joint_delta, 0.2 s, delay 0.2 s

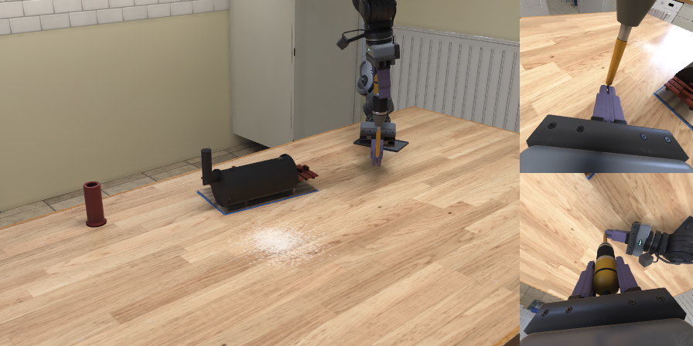R joints 72 10 -101 76 -64 -16 99, 481 1 258, 8 10 -99, -81 58 -1, 36. L joints 26 13 -91 41 21 18 -130, 472 10 68, 58 -69 -44, -76 -64 0, 2. Torso joints 667. Base. Camera 1430 -1188 647, -71 59 -38, 64 77 -1

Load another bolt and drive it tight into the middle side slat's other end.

R500498502491499507493464 L500500501499502502500498 B500500500
